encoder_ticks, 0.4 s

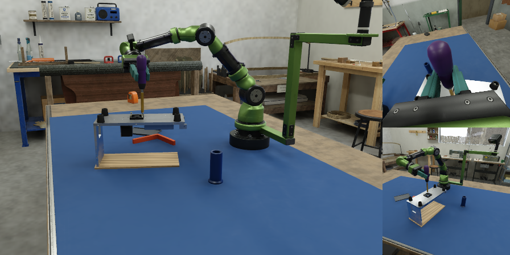R joints 7 36 -23 73 16 143 6, 466 16 312, 0 93 -38, 100 0 1, 29. Camera 768 1223 473, -36 -89 -27, -93 38 1
2130,2453,1783,2879,2235,3670,2114,29

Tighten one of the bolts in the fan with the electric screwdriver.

2130,2457,1784,2884,2233,3667,2114,0
